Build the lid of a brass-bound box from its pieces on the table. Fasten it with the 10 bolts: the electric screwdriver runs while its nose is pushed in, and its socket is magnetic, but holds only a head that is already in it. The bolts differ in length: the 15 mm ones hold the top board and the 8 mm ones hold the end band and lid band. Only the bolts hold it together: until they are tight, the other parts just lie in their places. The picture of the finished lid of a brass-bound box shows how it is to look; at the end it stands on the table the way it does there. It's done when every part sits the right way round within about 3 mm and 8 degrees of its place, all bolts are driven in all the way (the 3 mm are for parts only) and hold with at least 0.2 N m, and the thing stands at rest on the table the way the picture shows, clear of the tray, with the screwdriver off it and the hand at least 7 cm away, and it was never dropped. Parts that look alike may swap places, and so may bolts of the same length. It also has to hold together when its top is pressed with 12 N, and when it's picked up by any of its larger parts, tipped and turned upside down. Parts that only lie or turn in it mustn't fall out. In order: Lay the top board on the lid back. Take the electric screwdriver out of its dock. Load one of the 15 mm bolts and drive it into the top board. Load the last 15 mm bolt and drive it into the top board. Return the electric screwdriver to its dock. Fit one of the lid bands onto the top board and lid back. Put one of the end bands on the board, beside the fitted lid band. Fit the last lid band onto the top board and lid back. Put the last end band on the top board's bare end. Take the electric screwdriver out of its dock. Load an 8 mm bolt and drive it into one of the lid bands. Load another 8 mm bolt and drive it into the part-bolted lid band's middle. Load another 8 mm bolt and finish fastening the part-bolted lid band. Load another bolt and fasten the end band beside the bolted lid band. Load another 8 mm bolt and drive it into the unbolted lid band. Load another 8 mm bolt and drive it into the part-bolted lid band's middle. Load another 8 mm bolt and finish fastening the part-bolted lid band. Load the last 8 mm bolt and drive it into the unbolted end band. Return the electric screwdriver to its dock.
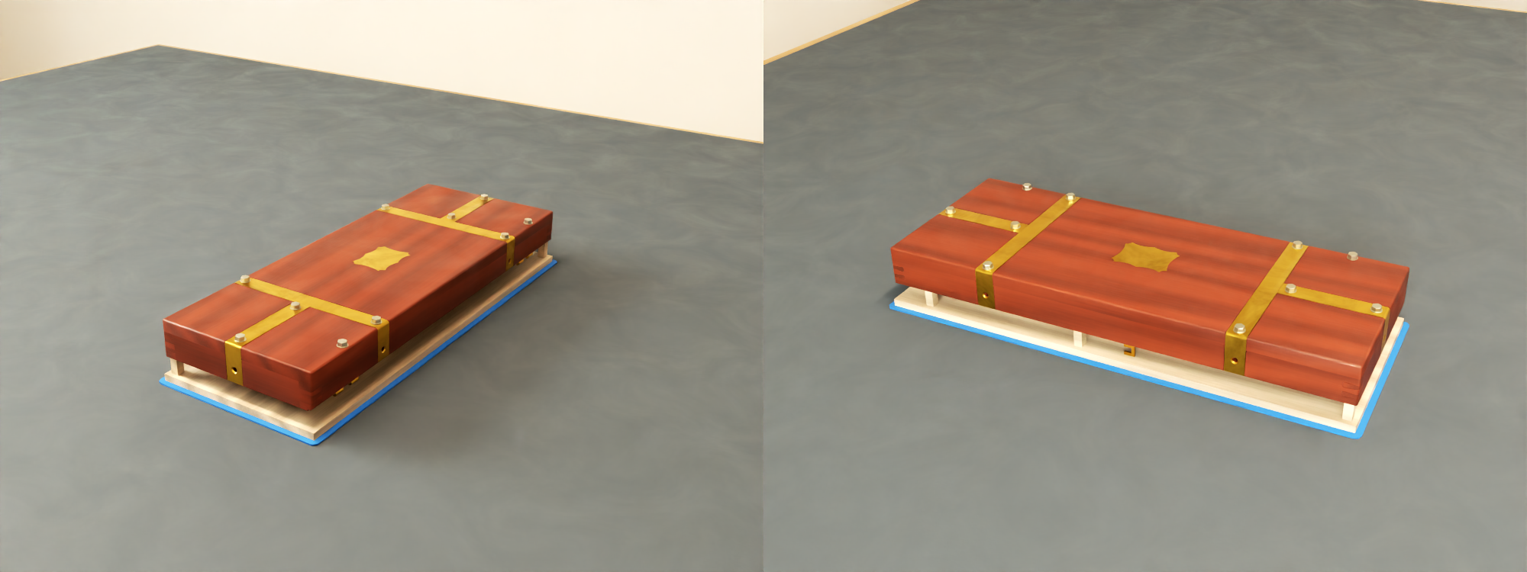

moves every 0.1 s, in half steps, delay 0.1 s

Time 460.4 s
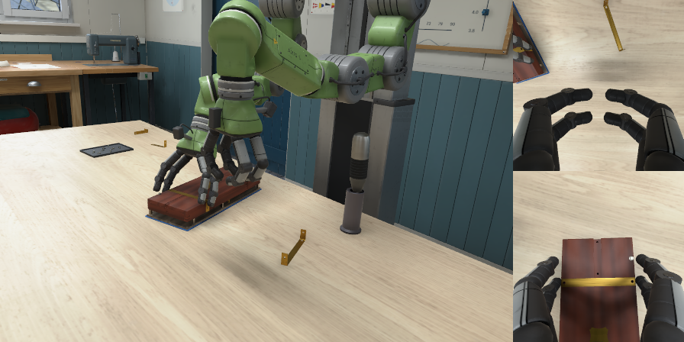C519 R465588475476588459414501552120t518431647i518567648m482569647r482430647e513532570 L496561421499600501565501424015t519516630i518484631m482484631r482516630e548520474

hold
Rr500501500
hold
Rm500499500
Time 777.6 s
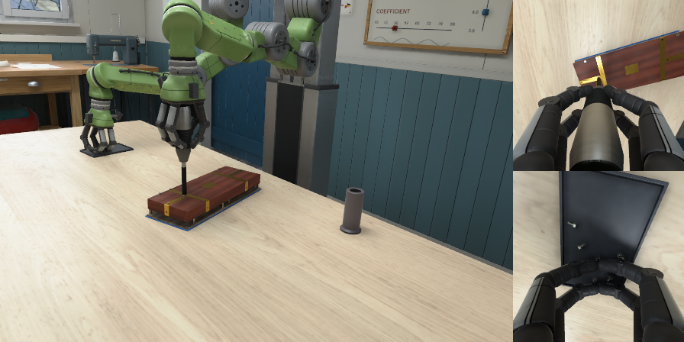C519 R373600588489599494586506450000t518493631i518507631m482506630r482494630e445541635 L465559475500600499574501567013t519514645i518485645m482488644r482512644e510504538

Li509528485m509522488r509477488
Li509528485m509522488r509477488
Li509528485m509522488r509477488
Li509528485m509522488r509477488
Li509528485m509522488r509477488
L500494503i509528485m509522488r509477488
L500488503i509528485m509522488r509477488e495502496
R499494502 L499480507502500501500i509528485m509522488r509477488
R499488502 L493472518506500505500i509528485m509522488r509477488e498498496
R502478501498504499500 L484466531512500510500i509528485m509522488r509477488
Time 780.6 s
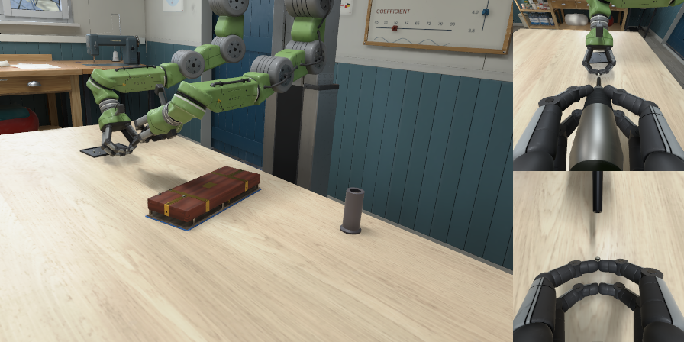C519 R403594564538581455424500435000t518493631i518507631m482506630r482494630e443529634 L432568531443549566576500565013t519514645i518485645m482488644r482512644e515526549

Li509528486m509523488r509477488
Li509528486m509523488r509477488
R502498501 Li509528486m509523488r509477488
Li509528486m509523488r509477488
Li509528486m509523488r509477488
Li509528486m509523488r509477488
Li509528486m509523488r509477488
Li509528486m509523488r509477488
Li509528486m509523488r509477488
Li509528485m509523487r509477487
Li509528485m509523487r509477487
Li509528486m509523488r509477488
Li509528486m509523488r509477488
Li509528486m509523488r509477488
Li509528486m509523488r509477488
Li509528486m509523488r509477488
Li509528486m509523488r509477488
Li509528486m509523488r509477488
Li509528485m509523487r509477487
L498496506496500499500i509528485m509523487r509477487
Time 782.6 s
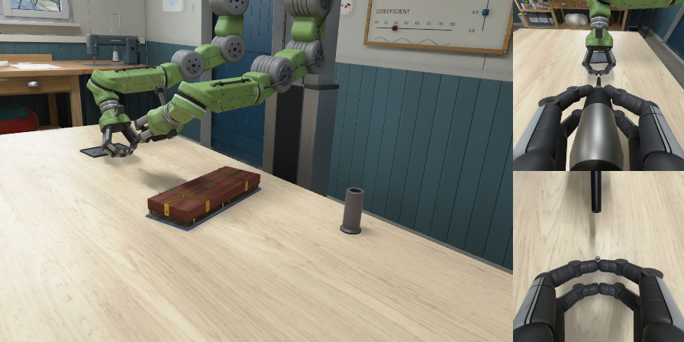C519 R403595565538581455424500435000t518493631i518507631m482506630r482494630e443529634 L432569531443549566576500565013t519514645i518485645m482488644r482512644e515526549

L493492515491502498500i509528486m509523488r509477488
L488490524488502495500i509528486m509523488r509477488
L482488527482504493500i509528486m509523488r509477488
L481492528481504494500i509528485m509523487r509477487
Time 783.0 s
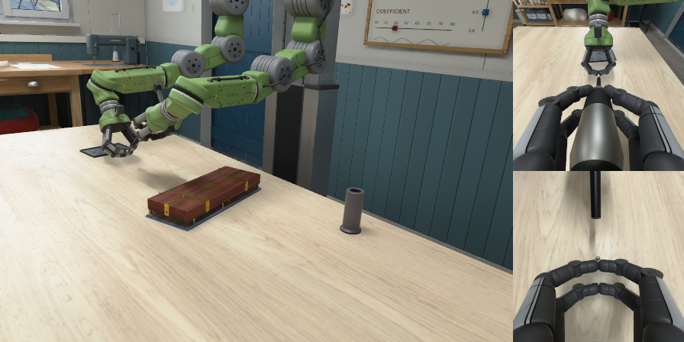C519 R403595564538581455424500435000t518493631i518507631m482506630r482494630e443529634 L430568534445554564577502564013t519514645i518485645m482488644r482512644e515526551

L481494528483504496500i509527485m509523487r509477487
L483502525490502496500i509527486m509523488r509477488
L486506519496500499500i509527486m509523488r509477488
L490510515i509527486m509523488r509477488
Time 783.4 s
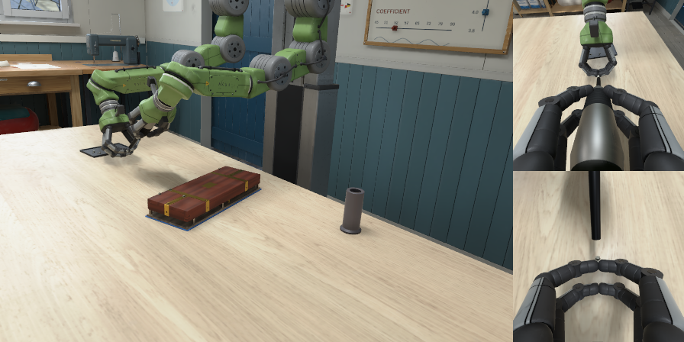C519 R403595565538581455424500435000t518493631i518507631m482506630r482494630e443529634 L426568539449563559578506562013t519514645i518485645m482488644r482512644e514526555

L492506512i509527486m509523488r509477488
R502496501 L496502507i509527486m509523488r509477488
L499500504i509527486m509523488r509477488
Li509527486m509523488r509477488
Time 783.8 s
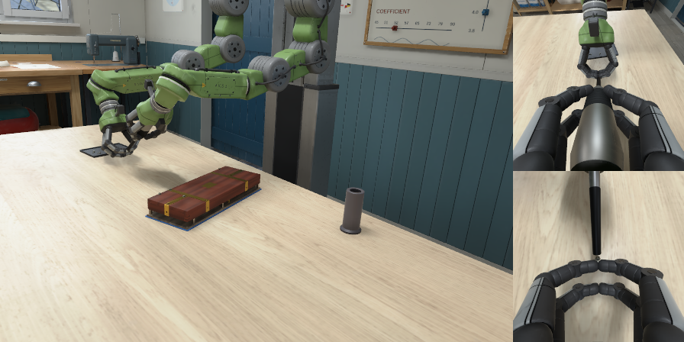C519 R403595565538581455424500435000t518493631i518507631m482506630r482494630e443529634 L424570542449563558578506562013t519514645i518485645m482488644r482512644e513527556

Li509527486m509523488r509477488
Li509527486m509523488r509477488
Li509527486m509523488r509477488
Li509527486m509523488r509477488
Li509527486m509523488r509477488
Li509527486m509523488r509477488
Li509527486m509523488r509477488
Li509527486m509523488r509477488
Li509527486m509523488r509477488
Li509527486m509523488r509477488
Li509527486m509523488r509477488
Li509527486m509523488r509477488
Li509527486m509523488r509477488
Li509527486m509523488r509477488
Li509527486m509523488r509477488
L502498501i509527486m509523488r509477488
L499498502i509527486m509523488r509477488
L499498502i509527486m509523488r509477488
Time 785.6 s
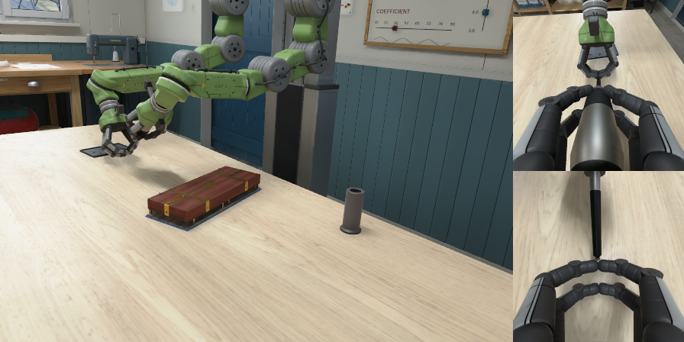C519 R403595565538581455424500435000t518493631i518507631m482506630r482494630e443529634 L424570542449563558578506562013t519514645i518485645m482488644r482512644e513527556

L500498503i509527486m509523488r509477488
Li509527486m509523488r509477488
L502498504i509527486m509523488r509477488
L500498503501496496500i509527486m509523488r509477488
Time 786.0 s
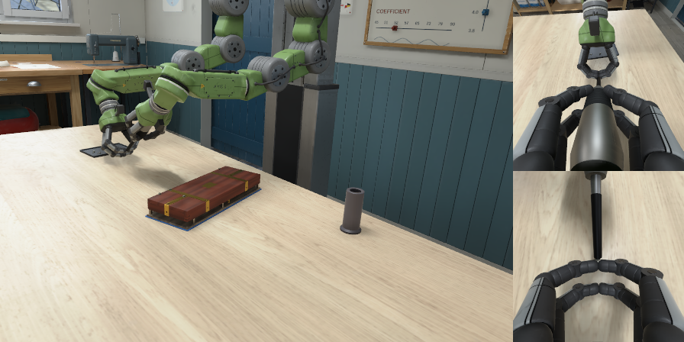C519 R403595565538581455424500435000t518493631i518507631m482506630r482494630e443529634 L423571542449563558578506562013t519514645i518485645m482488644r482512644e513527556

L502498501504492493500i509527486m509523488r509477488
L502498501505494494500i509527486m509523488r509477488
L502500501501498498500i509527485m509523487r509477487
L502498501493508508500i509527486m509523488r509477488
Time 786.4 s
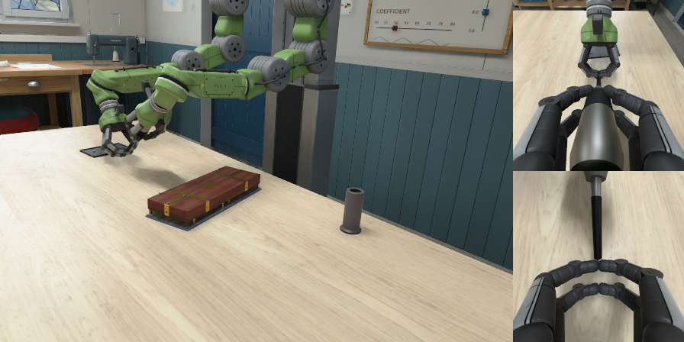C519 R403595565538581455424500435000t518494631i518507631m482506630r482494630e443529634 L423571543449564558576502565013t519514645i518485645m482488644r482512644e513527557

L500498503488516514500i509527486m509523488r509477488
L502498504488514514500i509527486m509523488r509477488
L502498504492508509500i509527486m509523488r509477488
R503500500 L503498503501498498500i509527486m509523488r509477488
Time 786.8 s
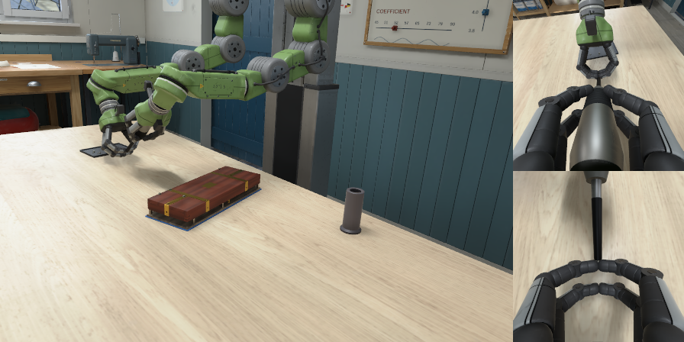C519 R403595565538581455424500435000t518494631i518507631m482506630r482494630e443529634 L423571543449564558581511558013t519514645i518485645m482488644r482512644e513528557

L502496501508490491500i509527486m509523488r509477488
L502498501508490491500i509527486m509523488r509477488
Li509527486m509523488r509477488
Li509527486m509523488r509477488
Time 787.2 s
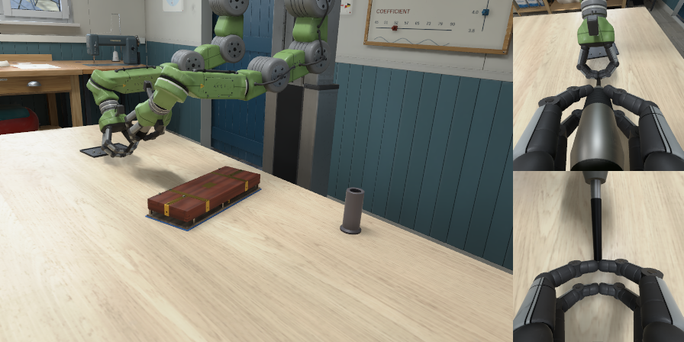C519 R403595564538581455424500435000t518494631i518507631m482506630r482494630e443529634 L423572543449564558578507562013t519514645i518485645m482488644r482512644e513527557

L502496501i509527486m509523488r509477488
L503494500i509527486m509523488r509477488
L505492497i509527486m509523488r509477488
L508488494i509527485m509523487r509477487
L511486491i509527485m509523487r509477487
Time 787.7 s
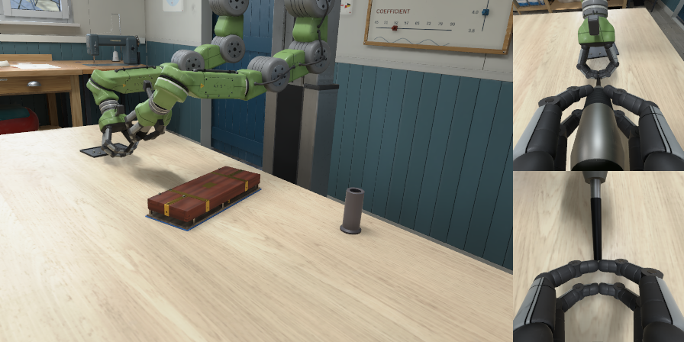C519 R403595564538581455424500435000t518494631i518507631m482506630r482494630e443529634 L423571543449564558578506562013t519514645i518485645m482488644r482512644e513527557

L512484489i509527486m509523488r509477488
L513486488i509527486m509523488r509477487
L511486491i509527486m509523488r509477487
L508488494i509527486m509523488r509477487
